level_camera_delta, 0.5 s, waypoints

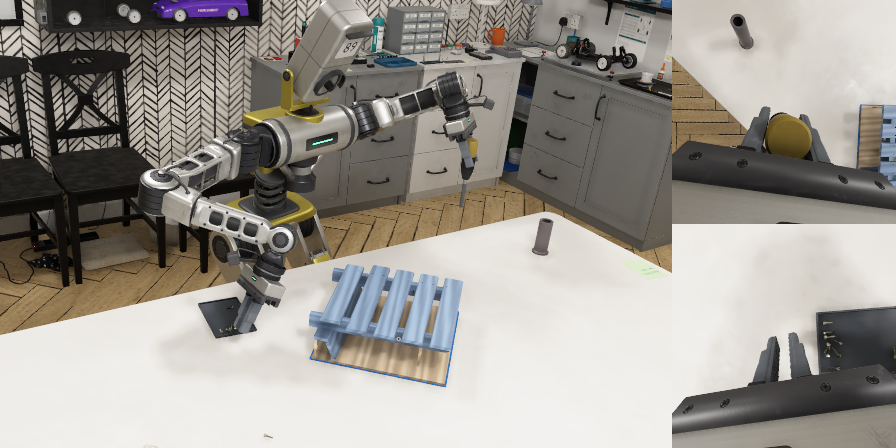R -137 888 1350, -36 89 -29, -55 4 83, 14. L 411 659 1863, 38 91 -16, -41 1 -91, 36. Base. Camera 944, 3 42 90, 100 -7 0

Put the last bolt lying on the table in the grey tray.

R537497376482463510506 L499499500500500500490 B500500500
